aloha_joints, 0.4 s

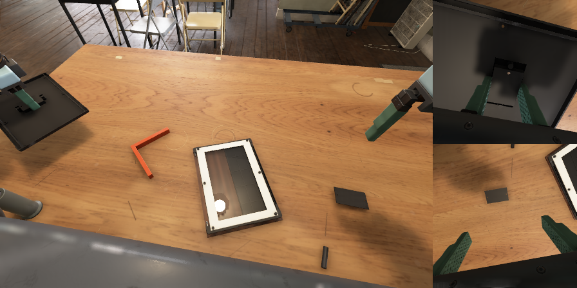R joints 134 60 -85 115 -77 102 -123, 447 -290 243, -1 0 -100, 0 100 0, 110. L joints 115 68 -82 63 -98 88 -36, 536 632 123, 6 10 -99, 49 86 11, 41. Torso joints 362. Base. Head 9 54. Camera 202 11 493, 58 9 -81, 16 -99 0
[2.007, 1.193, -1.436, 1.094, -1.713, 1.531, -0.622, 0.38, 2.334, 1.039, -1.486, 2.000, -1.339, 1.779, -2.151, 1.00, 0.362, 0.000, 0.000, 0.000, 0.156, 0.944]

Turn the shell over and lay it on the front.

[2.047, 1.182, -1.421, 1.077, -1.726, 1.584, -0.634, 0.28, 2.335, 1.040, -1.487, 2.004, -1.343, 1.779, -2.149, 1.00, 0.362, 0.000, 0.000, 0.000, 0.156, 0.944]
